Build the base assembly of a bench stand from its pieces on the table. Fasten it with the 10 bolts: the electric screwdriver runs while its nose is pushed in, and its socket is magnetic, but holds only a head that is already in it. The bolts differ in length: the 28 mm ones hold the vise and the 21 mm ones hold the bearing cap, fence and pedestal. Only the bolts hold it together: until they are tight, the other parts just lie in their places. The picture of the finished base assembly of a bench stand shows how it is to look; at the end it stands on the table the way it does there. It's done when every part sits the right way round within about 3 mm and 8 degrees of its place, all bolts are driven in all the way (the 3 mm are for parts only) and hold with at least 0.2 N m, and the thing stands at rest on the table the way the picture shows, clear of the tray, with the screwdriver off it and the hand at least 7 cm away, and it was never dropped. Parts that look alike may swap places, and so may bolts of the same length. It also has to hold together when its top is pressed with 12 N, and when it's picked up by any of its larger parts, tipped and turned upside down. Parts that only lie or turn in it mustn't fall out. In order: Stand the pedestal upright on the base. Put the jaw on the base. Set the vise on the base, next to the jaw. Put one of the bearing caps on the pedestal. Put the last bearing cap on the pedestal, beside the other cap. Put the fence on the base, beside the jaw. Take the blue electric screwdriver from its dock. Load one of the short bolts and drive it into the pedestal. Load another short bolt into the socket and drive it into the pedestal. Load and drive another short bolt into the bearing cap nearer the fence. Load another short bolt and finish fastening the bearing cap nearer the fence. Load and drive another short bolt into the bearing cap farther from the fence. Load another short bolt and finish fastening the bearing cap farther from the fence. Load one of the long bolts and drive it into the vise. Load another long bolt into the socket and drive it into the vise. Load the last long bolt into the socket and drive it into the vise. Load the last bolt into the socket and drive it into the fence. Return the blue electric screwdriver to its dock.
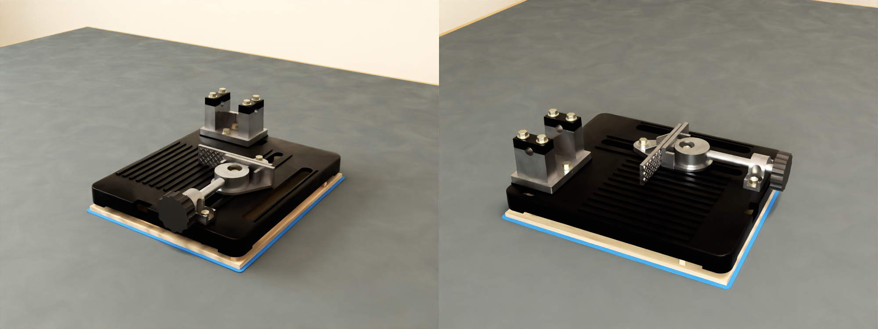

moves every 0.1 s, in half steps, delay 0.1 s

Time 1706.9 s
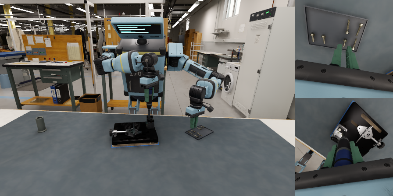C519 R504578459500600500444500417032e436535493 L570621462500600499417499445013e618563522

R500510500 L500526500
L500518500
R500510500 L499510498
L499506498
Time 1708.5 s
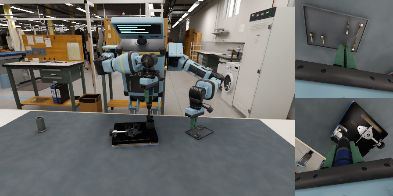C519 R504578459500600500444500417032e436536493 L570622462499600499417499444004e618563522

hold
Le492526507
hold
L500504500
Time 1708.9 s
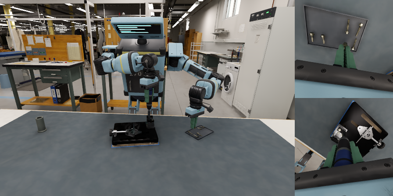C519 R504579459500600500444500417032e436536493 L570621462499600499417499444004e617565523

R500510500
hold
hold
R500512500
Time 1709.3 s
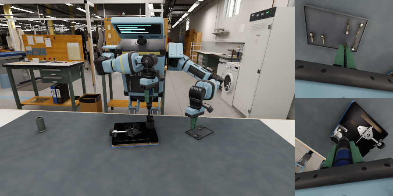C519 R504579459500600500444500417032e436536493 L570621462500600499417499444004e617566523

hold
hold
hold
hold
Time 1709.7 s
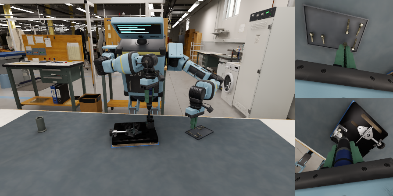C519 R504579459500600500444500417032e436536493 L570621462499600499417499444004e617566523

hold
hold
hold
hold
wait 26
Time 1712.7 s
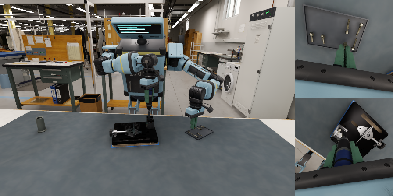C519 R504579459500600500444500417032e436536493 L570621462500600499417499444004e617566523

hold
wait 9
R500506500 L498494501501504502500
R500498500 L492482502500512506500
R500488500 L485472505497524516500
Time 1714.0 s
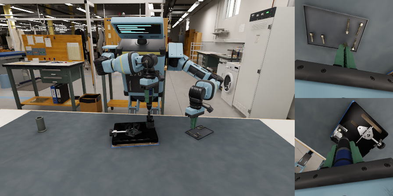C519 R504579459500600500444500417032e436536493 L569621462499600500416499445004e617566523

R500480500 L473468509495536525500
R502460508 L464470513493546532500
R511438522e506462500 L459472515490550535500
R524430541e511444503 L455478516486552536500
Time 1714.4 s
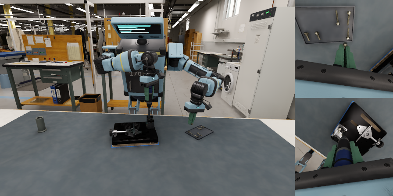C519 R504574459500600500444500417032e436534492 L564615464483598498407483468004e620564526

R536436560e514436506 L454482519482552537500
R544458572e519446507 L454484519478550536500
R545492574 L452488520474548536500
R538514561 L451486518472546536500
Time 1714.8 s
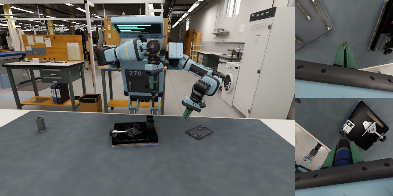C519 R511562471500600500444500417032e439522493 L554610468457590498410457508004e623563531

R525526540 L453488517470544537500
R512524519 L452490520465544536500
R504512507 L450490520463542535500
L449490518461538536500
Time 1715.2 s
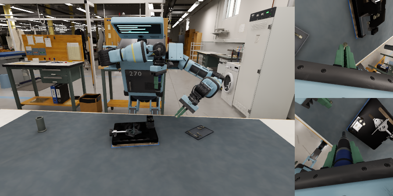C519 R517566480500600500444500417032e442524494 L544608472434575497433443547004e624566536

L449492518457534537500
L450492520455532535500
L450490520452530534500
L449490518450526535500
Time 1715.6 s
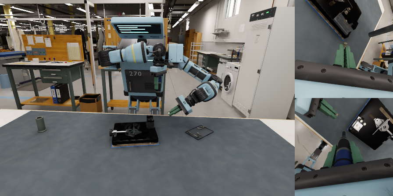C519 R517566480500600500444500417032e442525494 L533606476416554497465449579004e623573541

L451494518450522535500
L453494517450520535500
L454494515452516532500
L457496511459510528500
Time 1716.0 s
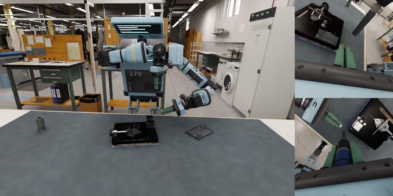C519 R517566480500600500444500417032e442525494 L523604480405530497490477597004e616585546

L467498508469506520500
L477498505481504512500
L490500503491502505500
hold
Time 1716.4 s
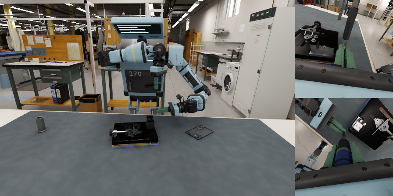C519 R517566480500600500444500417032e442525494 L515603481401514498497499600004e608594549

L500500500
hold
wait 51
R499502503
R496508506
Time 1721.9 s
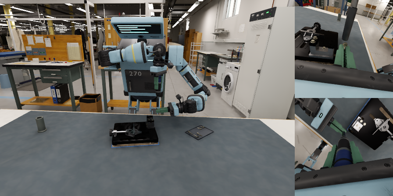C519 R517566480500600500444500417032e442525494 L515603481401513498498500600004e608594549

R494510506
R493510504
R497508503
R498504501
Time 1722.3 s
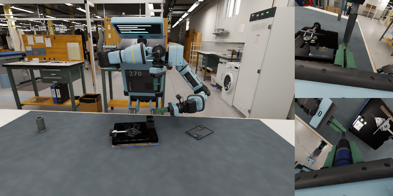C519 R516569481500600500444500417032e441526493 L515603481401513498498500600004e608594549

R500504500
R500506500
R500508500
R500512500
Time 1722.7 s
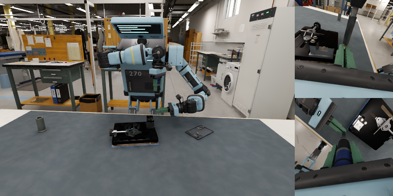C519 R516570481500600500444500417032e441527493 L515604481401514498498500600004e608594549

hold
hold
hold
hold
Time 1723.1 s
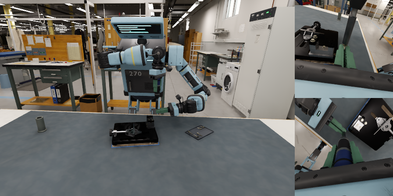C519 R516571481500600500444500417032e441527493 L515604481401514498498500600004e608594549

hold
hold
Re508554499
hold
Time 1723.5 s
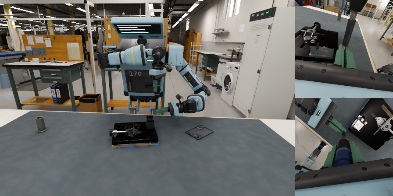C519 R516571481500600500444500417032e441527493 L515603481401514498498501600003e608594549

hold
hold
hold
hold
